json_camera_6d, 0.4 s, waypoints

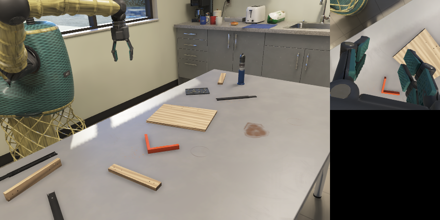R -208 -267 1316, 6 90 43, 100 -8 2, 64. Base. Camera 1374, -6 -91 -42
{"arm": {"position": [-0.208, -0.267, 1.316], "rotation": [-0.055, -0.427, 0.902, 0.996, -0.082, 0.022], "gripper": 0.064}, "base": [0.000, 0.000, 0.000]}

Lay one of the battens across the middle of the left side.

{"arm": {"position": [-0.176, -0.196, 1.195], "rotation": [0.413, -0.409, 0.814, 0.908, 0.117, -0.402], "gripper": 0.056}, "base": [0.000, 0.000, 0.000]}
